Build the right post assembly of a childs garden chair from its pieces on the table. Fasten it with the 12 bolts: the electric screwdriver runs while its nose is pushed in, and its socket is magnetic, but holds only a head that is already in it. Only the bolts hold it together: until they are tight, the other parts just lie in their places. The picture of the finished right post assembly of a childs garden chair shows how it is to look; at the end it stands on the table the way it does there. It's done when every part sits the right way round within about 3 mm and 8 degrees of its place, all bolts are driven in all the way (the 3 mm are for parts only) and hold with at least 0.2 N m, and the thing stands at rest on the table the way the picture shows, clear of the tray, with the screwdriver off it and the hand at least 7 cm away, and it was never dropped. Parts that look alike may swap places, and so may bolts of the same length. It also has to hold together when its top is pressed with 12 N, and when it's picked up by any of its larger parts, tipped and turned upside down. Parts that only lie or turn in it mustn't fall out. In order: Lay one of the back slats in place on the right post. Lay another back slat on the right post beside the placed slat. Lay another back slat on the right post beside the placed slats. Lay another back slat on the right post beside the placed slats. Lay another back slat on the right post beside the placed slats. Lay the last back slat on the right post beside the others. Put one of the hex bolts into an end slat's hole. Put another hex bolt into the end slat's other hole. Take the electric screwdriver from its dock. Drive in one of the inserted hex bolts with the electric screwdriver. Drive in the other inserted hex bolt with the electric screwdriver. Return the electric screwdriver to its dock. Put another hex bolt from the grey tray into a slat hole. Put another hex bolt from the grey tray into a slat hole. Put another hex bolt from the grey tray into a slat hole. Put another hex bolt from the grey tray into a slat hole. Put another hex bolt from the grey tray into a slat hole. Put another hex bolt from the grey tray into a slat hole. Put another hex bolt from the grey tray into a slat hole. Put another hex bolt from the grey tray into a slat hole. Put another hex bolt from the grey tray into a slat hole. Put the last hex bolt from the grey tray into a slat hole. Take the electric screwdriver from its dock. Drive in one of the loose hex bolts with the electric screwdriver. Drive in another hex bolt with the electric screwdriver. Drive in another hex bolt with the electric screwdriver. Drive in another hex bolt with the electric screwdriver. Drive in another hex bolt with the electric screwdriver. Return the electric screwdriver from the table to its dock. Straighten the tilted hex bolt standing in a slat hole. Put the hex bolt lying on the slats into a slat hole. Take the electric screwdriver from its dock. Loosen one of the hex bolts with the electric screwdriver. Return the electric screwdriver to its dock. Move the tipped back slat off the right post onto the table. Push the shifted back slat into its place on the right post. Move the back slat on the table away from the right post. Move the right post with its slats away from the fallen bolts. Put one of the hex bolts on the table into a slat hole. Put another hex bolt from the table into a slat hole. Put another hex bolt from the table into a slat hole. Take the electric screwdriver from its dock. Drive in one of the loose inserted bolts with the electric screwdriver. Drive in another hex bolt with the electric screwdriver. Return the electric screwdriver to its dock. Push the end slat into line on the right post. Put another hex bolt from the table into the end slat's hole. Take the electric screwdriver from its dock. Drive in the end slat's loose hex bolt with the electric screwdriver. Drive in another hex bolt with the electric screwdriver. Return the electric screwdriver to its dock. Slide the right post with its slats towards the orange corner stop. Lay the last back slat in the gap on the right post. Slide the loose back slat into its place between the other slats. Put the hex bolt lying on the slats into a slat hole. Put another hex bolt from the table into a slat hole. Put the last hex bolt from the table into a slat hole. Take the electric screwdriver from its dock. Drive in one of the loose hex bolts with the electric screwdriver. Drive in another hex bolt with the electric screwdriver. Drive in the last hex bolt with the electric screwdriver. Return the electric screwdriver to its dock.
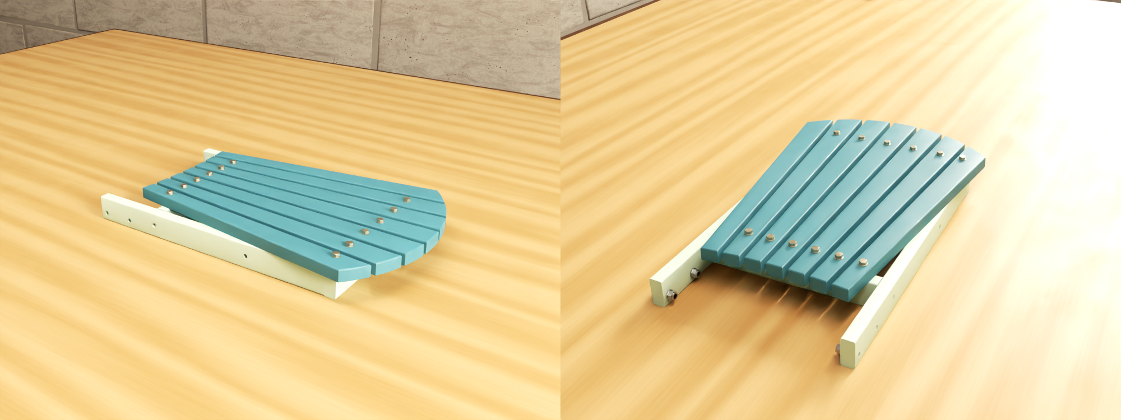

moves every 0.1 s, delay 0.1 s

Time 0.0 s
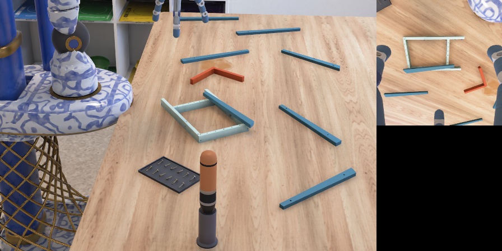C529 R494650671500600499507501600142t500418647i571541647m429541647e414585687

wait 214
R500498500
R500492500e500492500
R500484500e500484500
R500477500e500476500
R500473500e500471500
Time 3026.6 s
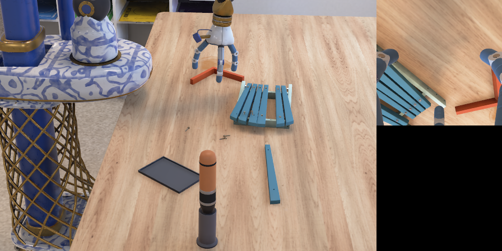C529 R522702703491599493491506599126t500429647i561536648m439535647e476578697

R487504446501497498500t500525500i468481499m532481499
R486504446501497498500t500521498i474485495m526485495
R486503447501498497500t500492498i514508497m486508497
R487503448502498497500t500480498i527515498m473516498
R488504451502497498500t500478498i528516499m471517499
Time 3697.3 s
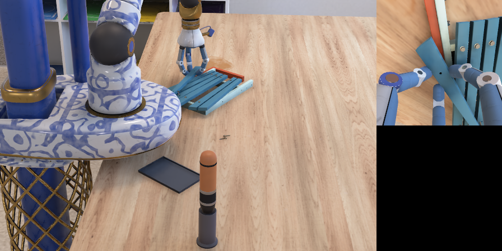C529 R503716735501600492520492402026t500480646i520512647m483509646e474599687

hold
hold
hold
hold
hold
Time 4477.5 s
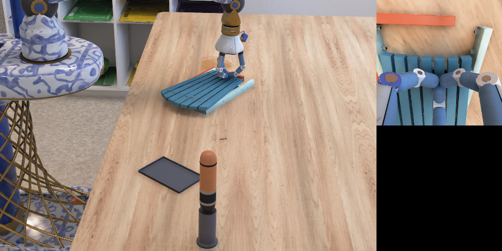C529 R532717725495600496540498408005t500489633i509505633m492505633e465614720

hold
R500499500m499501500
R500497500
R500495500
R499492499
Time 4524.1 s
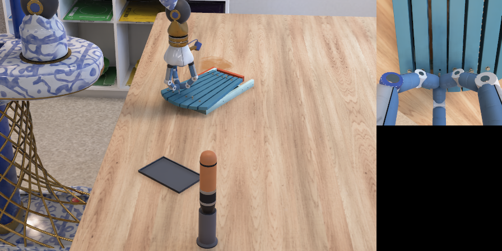C529 R494713694500600501533501406000t500492632i507504632m493504633e446585703

hold
R500502500
Ri494496496
R500501500
R500501500
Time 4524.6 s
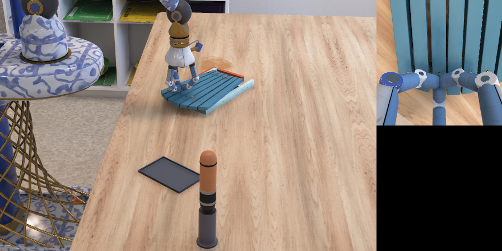C529 R494714694500600501533501406000t500492632i507504632m493504633e446585703

R500502500
R500502500
hold
hold
R500500500
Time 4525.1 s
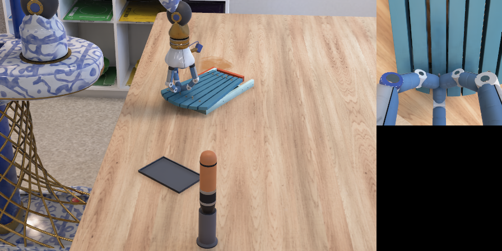C529 R494714694500600501533501406000t500492633i507504632m493504633e447586703

hold
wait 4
R500501500
R500502500
R500502500
R500502500
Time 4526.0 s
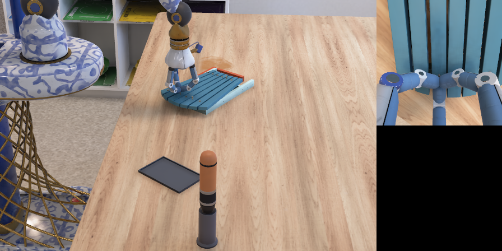C529 R494715694500600501533501406000t500492633i507504632m493504633e447586703

R500503500
R500503500
R500502500
R500501500
R500501500
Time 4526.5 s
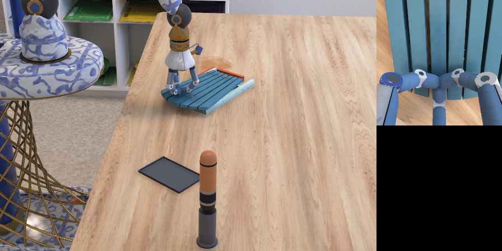C529 R494716694500600501533501406000t500492633i507504632m493504633e448587703

R500502500
hold
R500500500
hold
hold
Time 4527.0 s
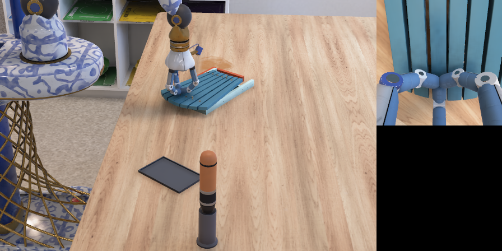C529 R494717694500600501533501406000t500492633i507503632m493504633e448587703

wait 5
Rt500503498i497498498m504498497
Rt500501500i499500500m501500500
Rt500499500i501500500m499500500
Rt500498500i502501500m498501500
Rt500496500i504502500m496502500
Ri503502500
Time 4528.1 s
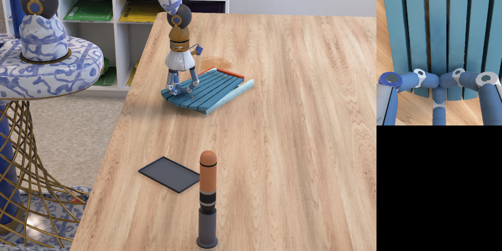C529 R494717694500600501533501406002t500491633i508504633m492504633e448587703

hold
Rt500499500
R500499500
R500497500
R500494500
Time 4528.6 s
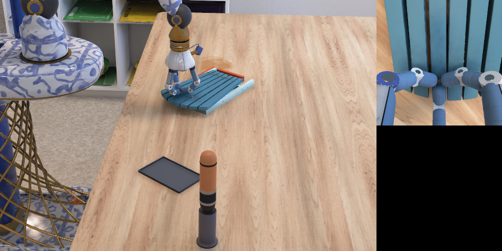C529 R494716694500600501533501406009t500488633i511506633m489506633e448587703

R499490499
R500490499
R500494500
hold
hold
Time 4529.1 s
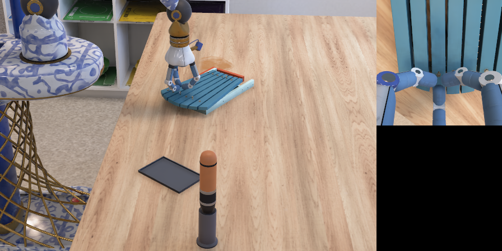C529 R494713694500600501533501406009t500488633i511506633m489506633e446585703

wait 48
R500497500
R500489500
R499482500500499500500
R499477502500497500500
R499479503500491501500
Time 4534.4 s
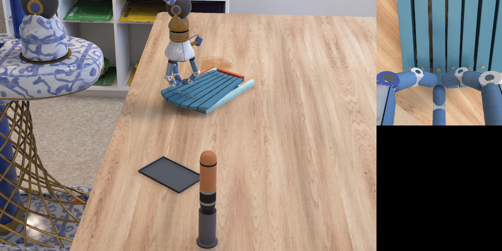C529 R494707695500600501534501406009t500488633i511506633m489506633e442581704

R500488502501481501500
R500496501502473500500
R500499501502469500500
R500498501502469500500t500496500i503502500m496502500
R500499501503469500500t500490500i508505500m492505500
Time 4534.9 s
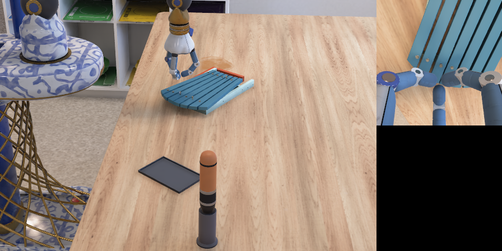C529 R494703696499600503569503427009t500488633i511506633m489506633e440580701

R500499501503469499500t500497500i503502500m497502500
R500499501503469499500t500494500i505504500m495503500
R499499502503469499500t500498500i502502500
R499499501503469499500t500492501i507504500m493504500
R499499501503469498500t500488501i511506500m489506500
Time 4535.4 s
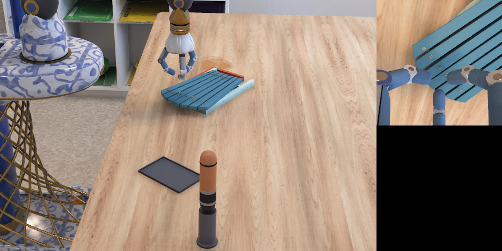C529 R493703696497600508598504481028t500478633i519511633m481511633e439581693

R500499501503470498500t500486505i514508507m486508507
R500500502503470498500t500484511i513507511m488507511
R500500501503469497500t500489510m492505509
R499499501503469497500i506503506m494503506
R499499501503470497500t500498502i503502503m497502503
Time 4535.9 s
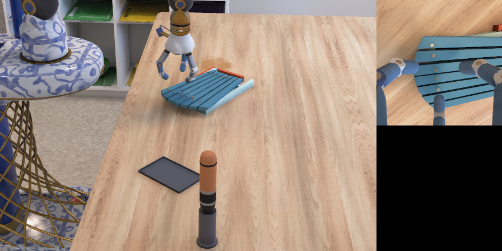C529 R493702697496599511593499536067t500458645i536520644m465520644e438582687

R499500502503470497500t500498501
R500500501503470497500t500499500
R500499501503469497500
R500499502504469496500
R499500502504470496500
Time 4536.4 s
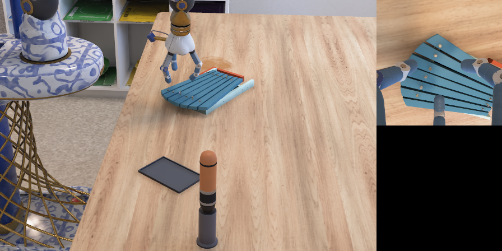C529 R493702698495599514560492580070t500457645i537522645m463522646e438584680

R499500501504470496500
R500500501503470495500
R500501501503470495500
R499501502504470495500
R499501502504470495500
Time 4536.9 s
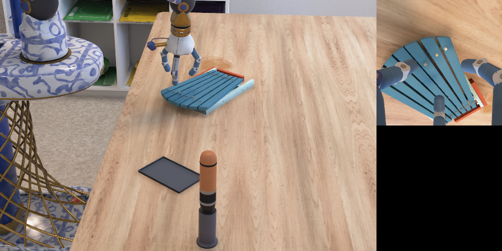C529 R492702699494598518508483598070t500457645i537522645m463522646e437587673

R500501502504471495500e498510482
R500503503504473495500
R500507502503479496500
R499512502
R499513502
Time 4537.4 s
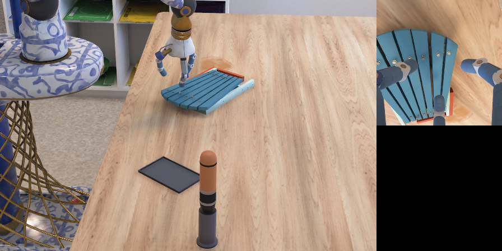C529 R492705701493597521468478592070t500457645i537522645m463522646e438592666

R499508501500500500500
hold
hold
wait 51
R500503500
R500505500
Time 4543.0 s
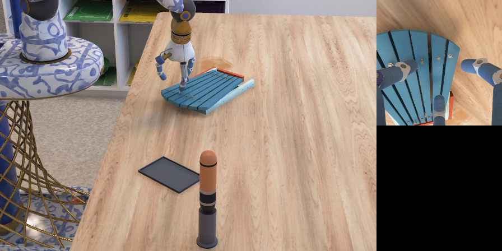C529 R492707701493597521468478592070t500457645i537522645m463522646e439593666

R500506500
R500505500
R500505500
R500505500
R500504500
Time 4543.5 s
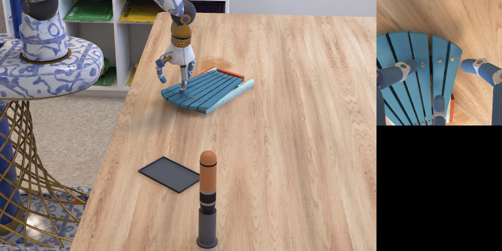C529 R492710701492597521468478592070t500457645i537522645m463522646e441594666

R500503500
R500502500
hold
R499500501
R499500502
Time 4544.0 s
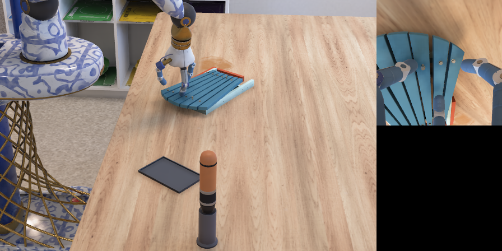C529 R492712701492597521468478592070t500457645i537522645m463522646e441595666

R499500502
R500500502
hold
R499500501
R499500501
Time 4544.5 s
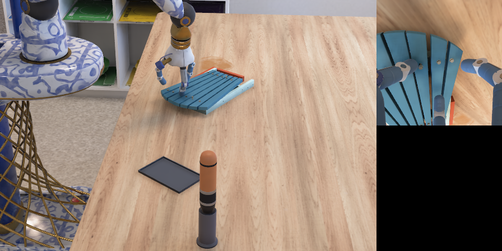C529 R492712702493598521468478592070t500457645i537522645m463522646e441595666

hold
R500499501
hold
hold
R500500501
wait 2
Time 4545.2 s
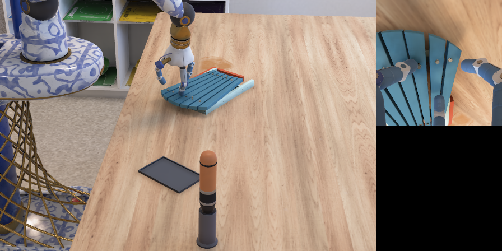C529 R491712702493597521468478592070t500457645i537522645m463522646e442595666

hold
hold
hold
hold
hold
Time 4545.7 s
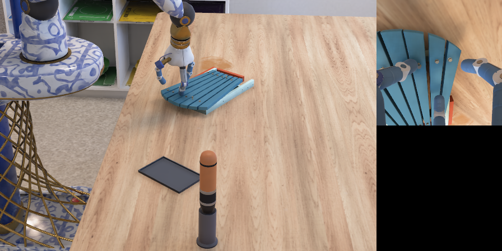C529 R491712702493597521468478592070t500457645i537522645m463522646e442595666

hold
hold
hold
hold
hold
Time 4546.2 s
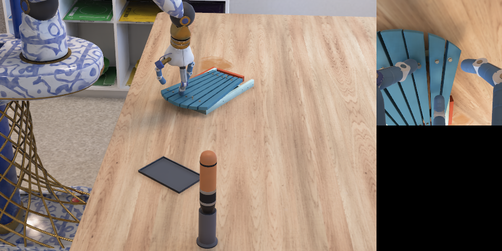C529 R491712702493597521468478592070t500457645i537522645m463522646e442595666

hold
hold
hold
hold
hold
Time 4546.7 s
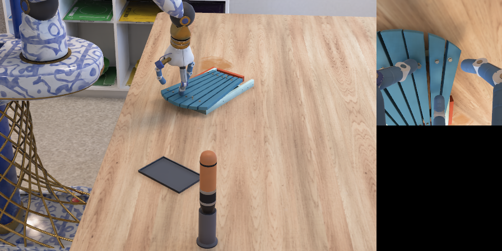C529 R491712702493597521468478592070t500457645i537522645m463522646e442595666

hold
hold
hold
hold
hold
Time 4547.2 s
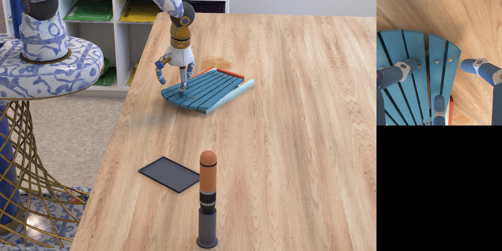C529 R491712702493597521468478592070t500457645i537522645m463522646e442595666

hold
hold
hold
hold
hold
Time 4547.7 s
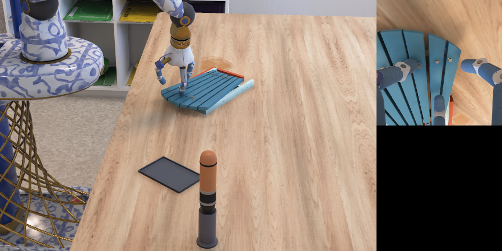C529 R491712702493597521468478592070t500457645i537522645m463522646e442595666

hold
hold
hold
hold
hold
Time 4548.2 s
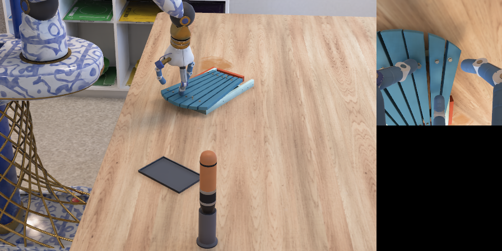C529 R491712702493597521468478592070t500457645i537522645m463522646e442595666

hold
hold
hold
hold
hold
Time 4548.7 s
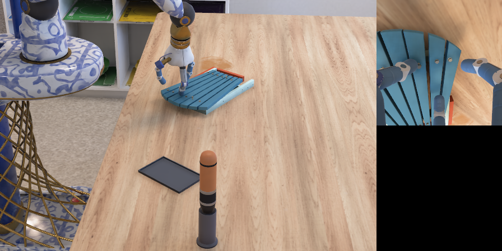C529 R491712702493597521468478592070t500457645i537522645m463522646e442595666

hold
hold
hold
hold
hold
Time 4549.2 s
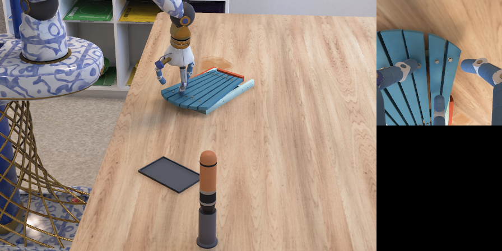C529 R491712702493597521468478592070t500457645i537522645m463522646e442595666

hold
hold
hold
hold
hold
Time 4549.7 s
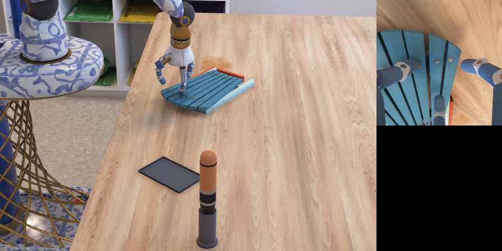C529 R491712702493597521468478592070t500457645i537522645m463522646e442595666

hold
hold
hold
hold
hold
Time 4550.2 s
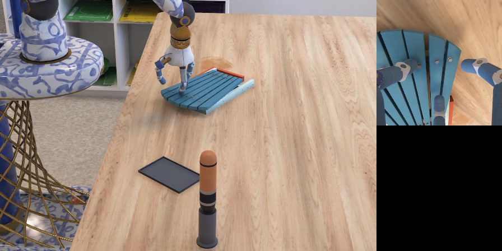C529 R491712702493597521468478592070t500457645i537522645m463522646e442595666

hold
R499500501
hold
hold
R500500500
